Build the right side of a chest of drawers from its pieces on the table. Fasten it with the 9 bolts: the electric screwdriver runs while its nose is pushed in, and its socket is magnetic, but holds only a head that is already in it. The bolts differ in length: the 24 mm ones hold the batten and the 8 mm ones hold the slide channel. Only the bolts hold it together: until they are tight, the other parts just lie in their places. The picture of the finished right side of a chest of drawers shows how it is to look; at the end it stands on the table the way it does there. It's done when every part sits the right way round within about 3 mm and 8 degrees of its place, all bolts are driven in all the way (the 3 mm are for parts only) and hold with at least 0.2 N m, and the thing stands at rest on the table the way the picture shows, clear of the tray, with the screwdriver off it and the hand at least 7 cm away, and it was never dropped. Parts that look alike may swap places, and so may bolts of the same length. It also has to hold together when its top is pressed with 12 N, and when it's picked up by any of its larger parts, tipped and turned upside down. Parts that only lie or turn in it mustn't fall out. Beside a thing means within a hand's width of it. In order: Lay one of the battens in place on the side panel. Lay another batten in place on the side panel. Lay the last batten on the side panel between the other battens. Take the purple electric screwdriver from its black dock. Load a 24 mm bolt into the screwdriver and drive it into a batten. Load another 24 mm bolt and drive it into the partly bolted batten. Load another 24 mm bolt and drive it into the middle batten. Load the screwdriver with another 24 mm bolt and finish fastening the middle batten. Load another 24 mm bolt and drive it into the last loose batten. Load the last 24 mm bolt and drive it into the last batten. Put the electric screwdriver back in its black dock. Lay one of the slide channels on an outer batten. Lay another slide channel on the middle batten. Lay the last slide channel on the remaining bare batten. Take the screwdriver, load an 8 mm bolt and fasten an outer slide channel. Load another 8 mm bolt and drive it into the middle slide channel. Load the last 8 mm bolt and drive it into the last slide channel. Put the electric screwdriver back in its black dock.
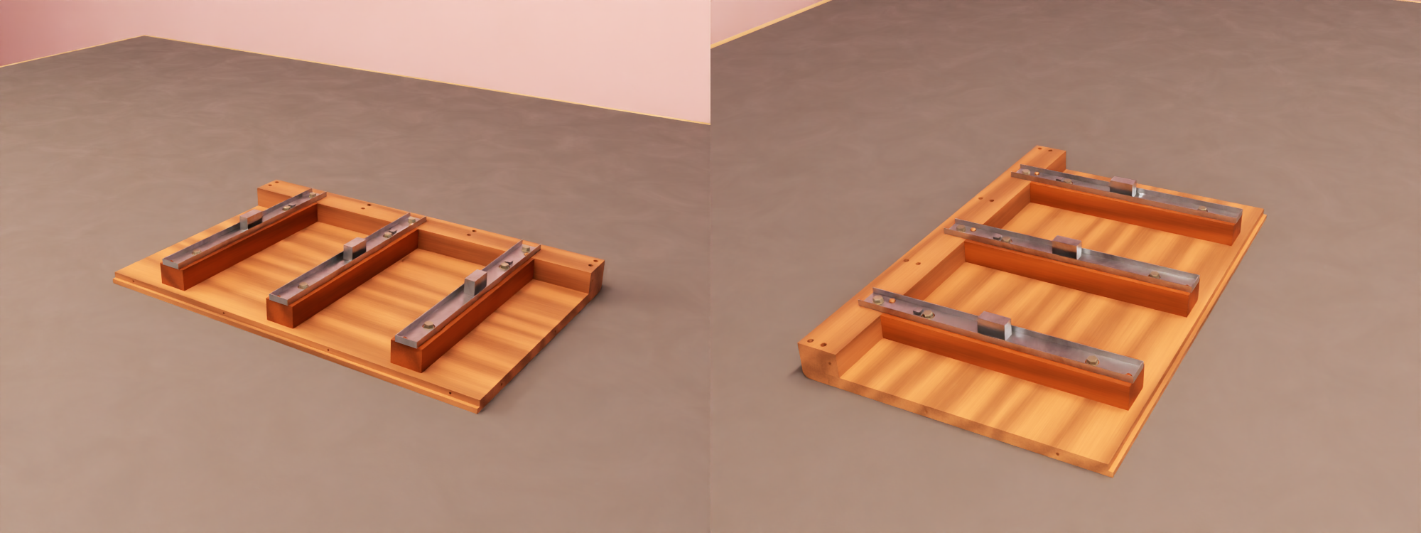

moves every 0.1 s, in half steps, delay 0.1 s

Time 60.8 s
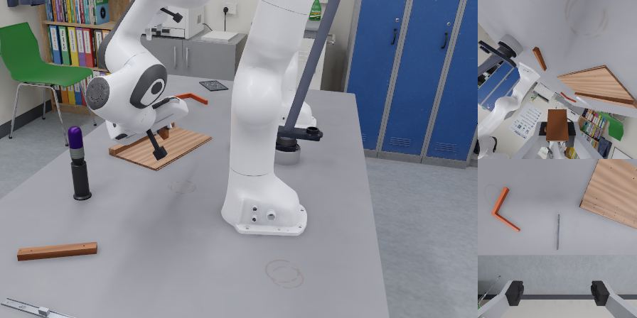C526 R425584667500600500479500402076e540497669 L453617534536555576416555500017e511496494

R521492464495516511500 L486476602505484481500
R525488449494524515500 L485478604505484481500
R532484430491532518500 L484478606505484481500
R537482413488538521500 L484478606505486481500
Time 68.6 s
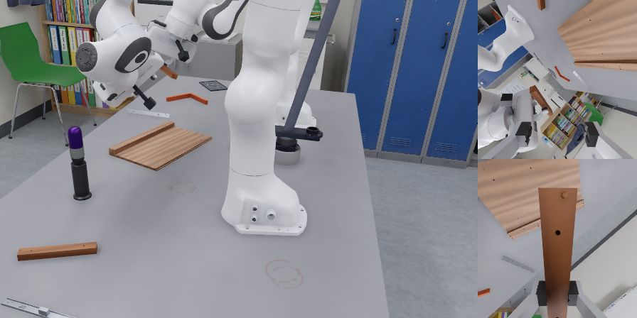C526 R437598616459590487434461435022e550497659 L433601567530549582424564490061e504497499

R514518502523452500500 L471504392483532551500
R514528502525446499500 L470502394482536549500
R513530499525442499500 L470500394482538547500
R513530499523442498500 L472500394481540545500
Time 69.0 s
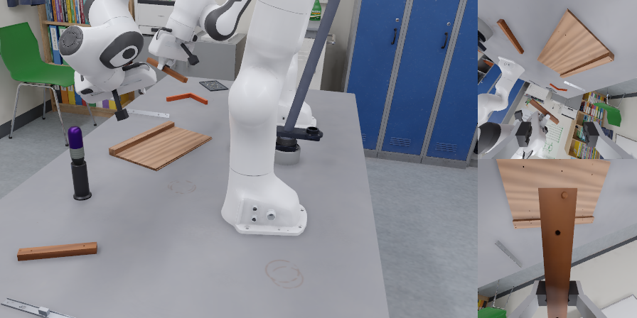C526 R440601617463592489462474411022e549497660 L427602544525567570405531505061e510497495

R513530499521442498500 L476500393480542542500
R511530497521442498500 L476500395480544540500
R511530497523440498500 L471504396478544540500
R511530499521440498500 L471512398477546537500
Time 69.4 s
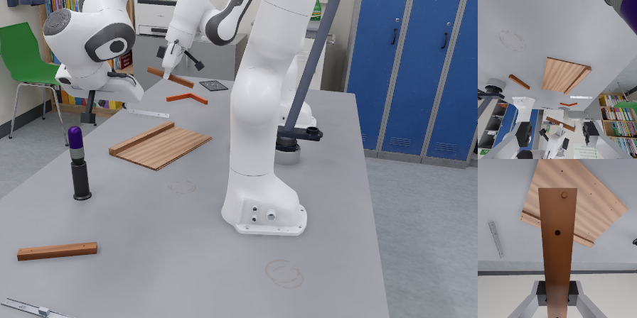C526 R443608616469595490505491401022e544497661 L421602522520582554405502533061e513496493

R513532499520440497500 L474516401478546533500
R513532499520440497500 L474524403477546529500
R513530499518440497500 L471530404476546526500
R513528498518440497500 L474544407476546524500
